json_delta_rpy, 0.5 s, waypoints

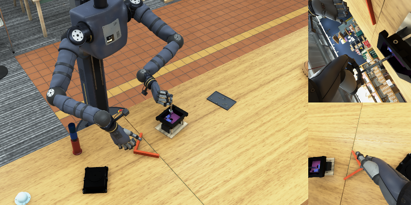R 554 -344 136, -30 72 -62, 75 -23 -62, 0, tips 65 96 80, 23 80 105, 5 84 111, -13 79 106, -32 68 91. L 613 -74 196, 90 42 -16, -42 91 0, 0, tips 18 -41 105, 19 -55 107, 6 -45 63, -10 -43 56, -22 -42 51. Base. Camera 1418 -1171 1415, -48 56 -67, 76 65 -1

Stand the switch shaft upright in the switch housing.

{"right": {"position": {"x": 0.0, "y": 0.0, "z": 0.1}, "thumb": {"thumb_x": 0.0, "thumb_y": 0.1, "thumb_z": -0.1}, "index": {"index_x": 0.2, "index_y": -0.1, "index_z": -0.2}, "middle": {"middle_x": -0.2, "middle_y": 0.4, "middle_z": 0.0}, "ring": {"ring_x": 0.0, "ring_y": -0.1, "ring_z": 0.2}}, "left": {"position": {"x": 1.4, "y": 4.3, "z": -9.5}, "rotation": {"roll": -0.6, "pitch": -2.5, "yaw": 1.2}, "thumb": {"thumb_x": 1.8, "thumb_y": -14.2, "thumb_z": -9.7}, "index": {"index_x": 3.1, "index_y": 14.6, "index_z": -9.5}, "middle": {"middle_x": 0.0, "middle_y": -0.1, "middle_z": 0.0}, "ring": {"ring_x": 0.0, "ring_y": 0.1, "ring_z": 0.3}, "little": {"little_x": 0.4, "little_y": 0.0, "little_z": -0.1}}}
